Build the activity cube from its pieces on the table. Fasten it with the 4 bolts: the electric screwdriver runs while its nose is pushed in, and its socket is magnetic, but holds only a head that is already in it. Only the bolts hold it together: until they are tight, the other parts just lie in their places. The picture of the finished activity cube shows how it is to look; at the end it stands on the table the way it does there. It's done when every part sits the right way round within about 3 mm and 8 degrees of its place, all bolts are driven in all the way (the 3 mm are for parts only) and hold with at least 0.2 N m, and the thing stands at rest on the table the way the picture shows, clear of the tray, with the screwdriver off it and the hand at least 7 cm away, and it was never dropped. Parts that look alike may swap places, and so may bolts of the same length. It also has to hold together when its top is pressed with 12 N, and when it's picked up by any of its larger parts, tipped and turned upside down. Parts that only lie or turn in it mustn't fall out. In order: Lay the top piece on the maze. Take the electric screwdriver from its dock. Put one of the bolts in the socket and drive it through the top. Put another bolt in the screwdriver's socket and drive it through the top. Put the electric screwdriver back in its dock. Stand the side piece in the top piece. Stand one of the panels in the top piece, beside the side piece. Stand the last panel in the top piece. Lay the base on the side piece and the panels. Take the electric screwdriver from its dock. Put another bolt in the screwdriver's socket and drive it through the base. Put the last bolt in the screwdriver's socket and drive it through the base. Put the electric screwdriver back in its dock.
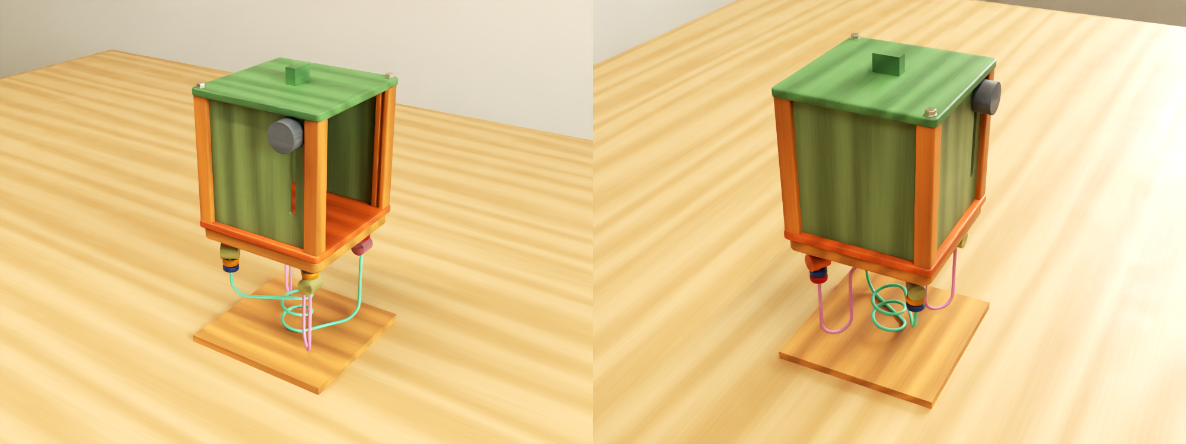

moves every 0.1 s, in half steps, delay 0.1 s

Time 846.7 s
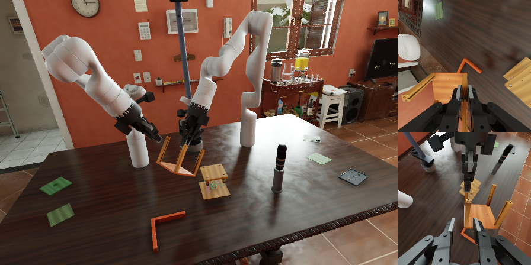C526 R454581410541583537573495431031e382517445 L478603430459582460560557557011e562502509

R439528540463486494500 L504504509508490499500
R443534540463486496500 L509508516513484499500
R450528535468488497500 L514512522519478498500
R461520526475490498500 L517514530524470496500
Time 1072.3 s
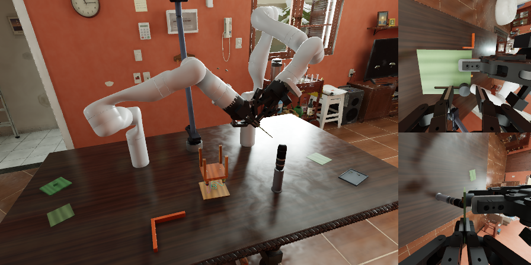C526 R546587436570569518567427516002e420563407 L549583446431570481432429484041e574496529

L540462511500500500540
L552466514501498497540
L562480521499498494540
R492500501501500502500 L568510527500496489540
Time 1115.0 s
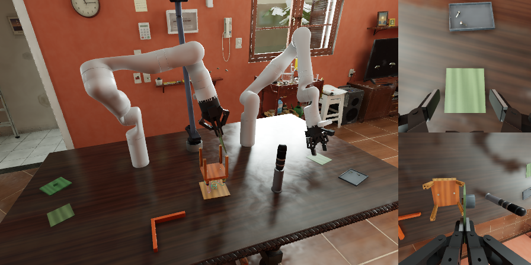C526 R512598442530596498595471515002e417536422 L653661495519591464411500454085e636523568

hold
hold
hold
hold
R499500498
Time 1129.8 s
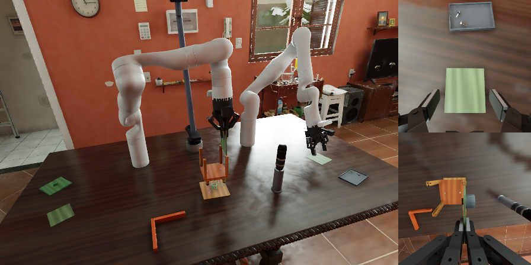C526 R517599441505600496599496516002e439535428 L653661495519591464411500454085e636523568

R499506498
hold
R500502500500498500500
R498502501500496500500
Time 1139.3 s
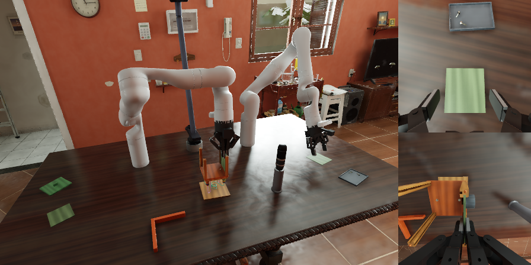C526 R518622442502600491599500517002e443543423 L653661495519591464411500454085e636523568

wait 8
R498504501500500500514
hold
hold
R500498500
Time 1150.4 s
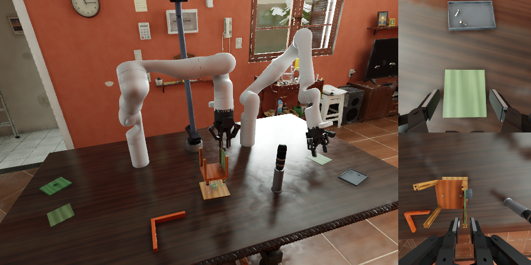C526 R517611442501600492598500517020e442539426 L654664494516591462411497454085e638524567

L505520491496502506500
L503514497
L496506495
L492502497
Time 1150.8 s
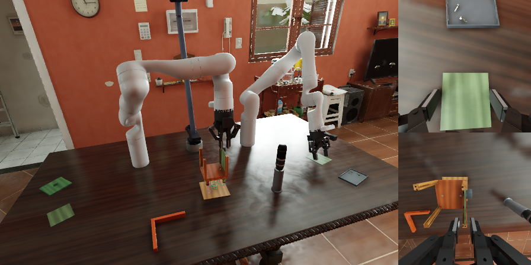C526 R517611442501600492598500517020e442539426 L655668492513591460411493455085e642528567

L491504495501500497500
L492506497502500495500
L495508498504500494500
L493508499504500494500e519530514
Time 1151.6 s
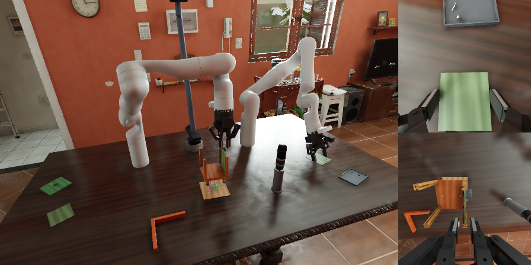C526 R517611442501600492598500517020e442539426 L653669492520591464411501454085e647536572

hold
L495506498502500499493
hold
hold
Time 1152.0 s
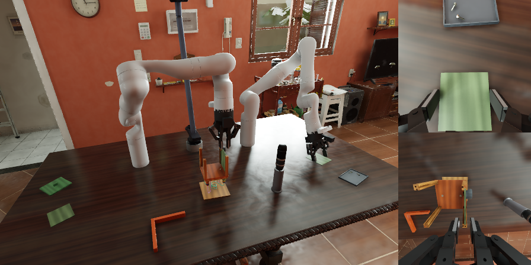C526 R517611442501600492598500517020e442539426 L653669492520591464411501455085e647536571

L495508498500500500504
hold
hold
hold
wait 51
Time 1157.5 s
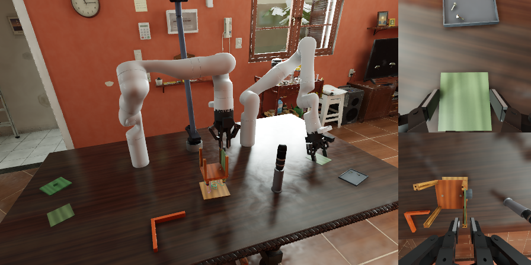C526 R517611442501600492598500517020e442539426 L653669492519591464411501455085e647536571

hold
hold
hold
R500498500499500498505 L497500497
R503490503499502492500 L494484496
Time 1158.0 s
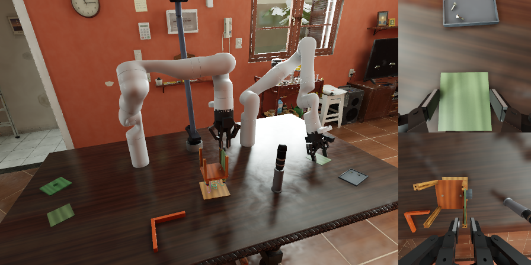C526 R517611442501600492598500517020e442539426 L653669492519591464411501454085e647536571

R508480503499506483500 L495464498
R511470504499510477500e454484494 L498446501e433418470
R512468502500510474505 L496444502501502502500e419412459
R508474503500506480505 L497460499503504501500
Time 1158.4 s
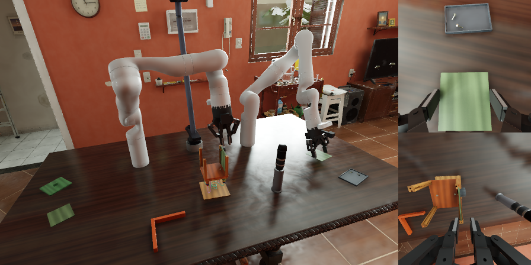C526 R519607443514599490598488512020e436536426 L652661491520591464411501455085e640526568

R505486502500504489497 L498478496501504502500
R503492503499504494500 L498486494
R503492501499502494500 L499490498500502500500e464468452
R503490501500502491500 L495496498503504501500
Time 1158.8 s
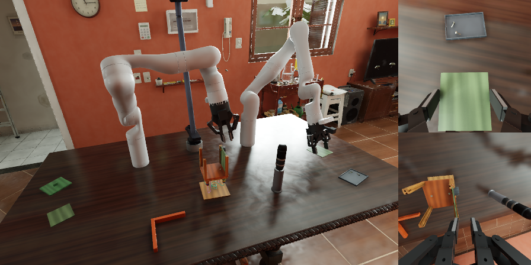C526 R520604443521597489597480509022e431534426 L652656491518591464410501456085e629515560

R503492501500502491500 L496490500503504501500e448464416
R503492501499502494500 L502480495e440464417
R503492501499502494500 L500480496500502500500e451474436
R503490501499504494500 L498484496500504500500e464484457
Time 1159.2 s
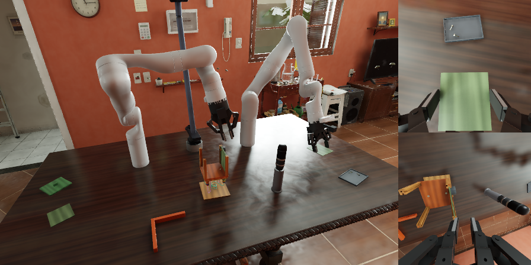C526 R521602444526596488596474508022e428533426 L651653490517592464409501458085e619508545

R503490501499504492500 L497488499
R505492502500502491500 L496488500
R503492501501502493500 L497486497501502502500
R502492499499502494500 L497486497503504501500
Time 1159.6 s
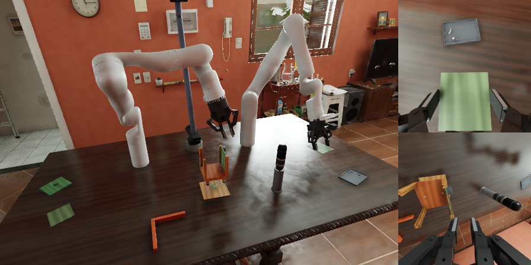C526 R522600444532594487595469506022e425532426 L651650490517592464408501460085e612505538

R503490501499502492500 L497486497503504501500
R507482501500506485500 L495474493501506502500
R511472504502508480500 L492460491501510502500
R509466507500508476500 L486454489503514503500
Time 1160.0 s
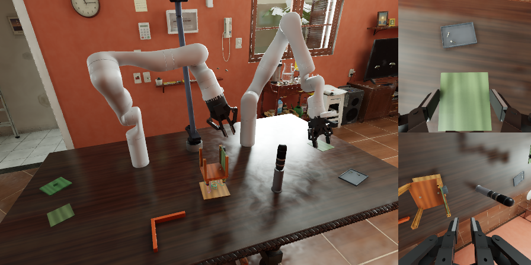C526 R523597444539591486592461503022e421531426 L650645488514592464407500464085e606503535

R509464505500508474500 L486452489503514503500
R513458505502508469500e448494501 L485442487506516504500
R518452505504510463500 L483428481506518504500
R518448505504512459500 L480418480506520504500
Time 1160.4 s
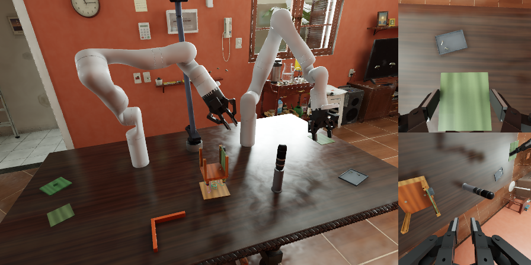C526 R525589445555582484582443497022e411528427 L646634486509593465403499475085e594499534

R517446508504512459500e440494508 L480418480505522507500
R517448508504510459500 L481418476505522507500
R521460504504508463500 L479412476505524507500
R527474501504506470500 L474402476507526506500
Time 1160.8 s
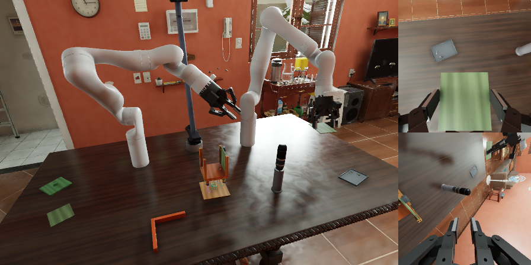C526 R529579447575563480562423489022e400527429 L642616481501595468401497489085e584496537

R530492498503504481500 L474394474507528506500
R528508494500502491500 L473396473506528508500
R518512496 L471398473506528508500
L466402471507532510500
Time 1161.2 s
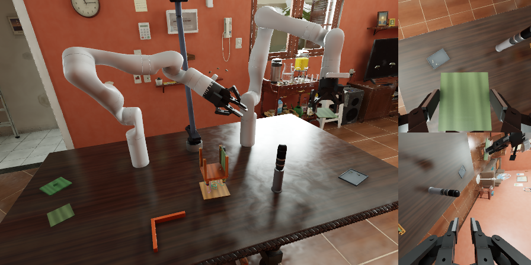C526 R535578446581555479553416486022e400526429 L636594477492596473401494508085e578495540

R502500499 L457404466505536511500
L449410463504542514500
L437424455501548517500
L428438451500552520500
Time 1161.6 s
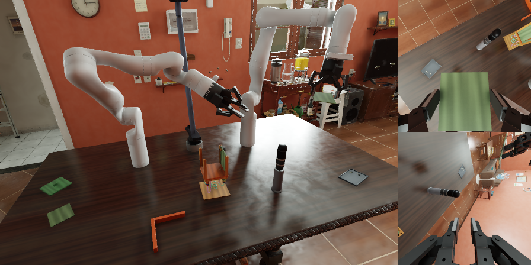C526 R535578446581555479553416486022e401527429 L626574471479596480407487534085e580495537

L421458449497554523500
L418472451494554522500
L416488453493554523500
L410494454490554526500
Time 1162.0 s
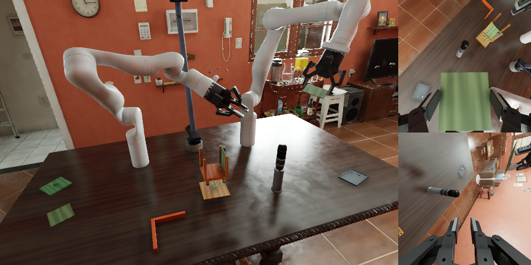C526 R535578446581555479553416486022e401527429 L610566462460591490429476566085e587498529

L409502457488552527500
L405508458486552528500
L404516461484548529500
L405522463482546530500
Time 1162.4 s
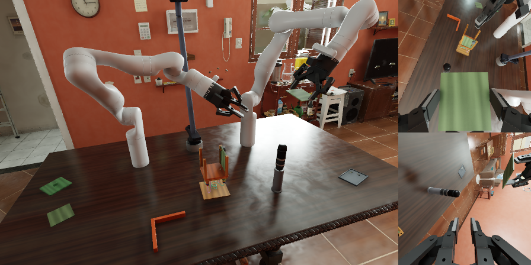C526 R535578446581555479553416486022e401527429 L590566454443582501463473589085e592501521

L407530466480544530500
L408538468480542530500
L409548467480538528500
L411554467480534528500e515530445
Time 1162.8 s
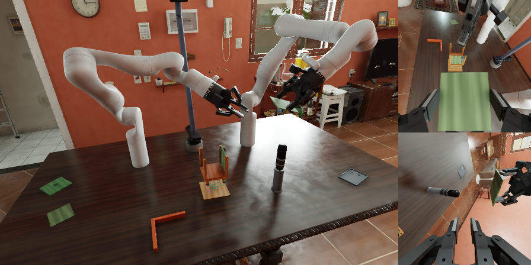C526 R535578446581555479553416486022e401527429 L571573448428569512499482598085e597506511

L419554470479530527500
L428550475481528526500
L444538481485520520500
L459528487490514513500
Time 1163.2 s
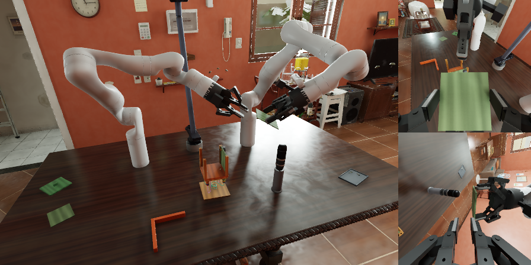C526 R535578446581555479553416486022e401527429 L555583443420556520523498597085e601512500

L480514494
hold
L501500497498500501500
hold
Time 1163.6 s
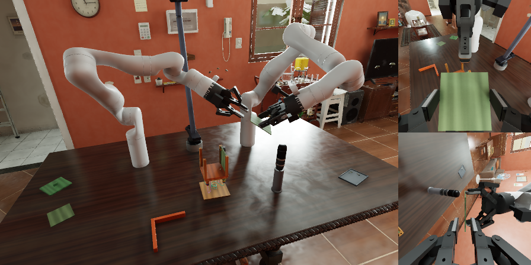C526 R535578446581555479553416486022e401527429 L551586442419554522527502596085e602515496

L500500500500500500500
hold
hold
hold
hold
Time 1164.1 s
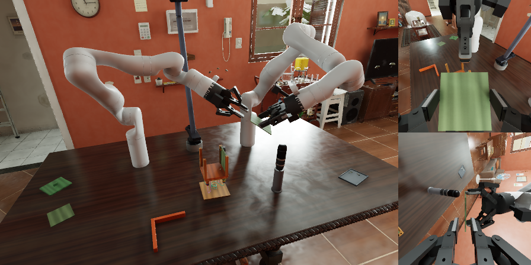C526 R535578446581555479553416486022e401527429 L551586442419554522527502596085e602515496

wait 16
R506504498
R515510495500498500500
R524514494502498499500
R530516494
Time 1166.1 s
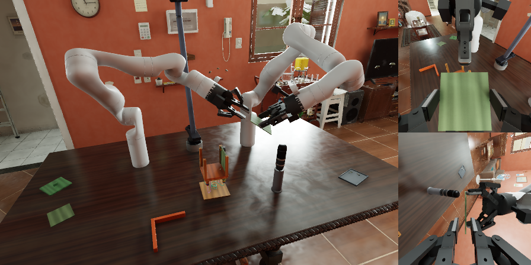C526 R537580446581555480553416486022e402527428 L551586442419554522527502596085e602515496

R529516492
R528516494e529516485
R519514494
R514512496
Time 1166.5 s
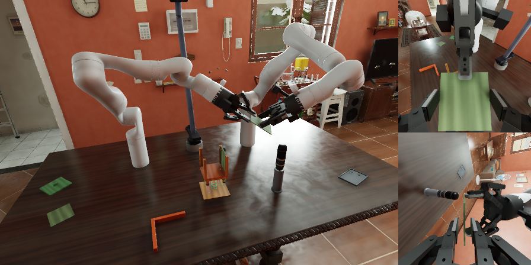C526 R543583444581555480553416486022e408530426 L551586442419554522527502596085e602515496

R509506496
hold
hold
R499500498500500500478
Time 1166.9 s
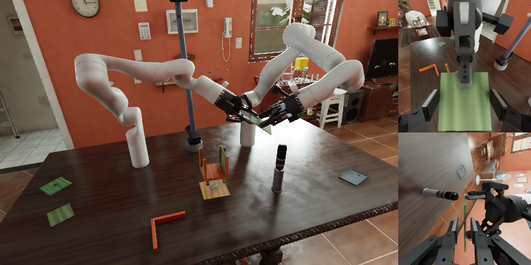C526 R545584444581554480553416486022e411531425 L551586442419554522527502596085e602515496

hold
hold
hold
R500500500
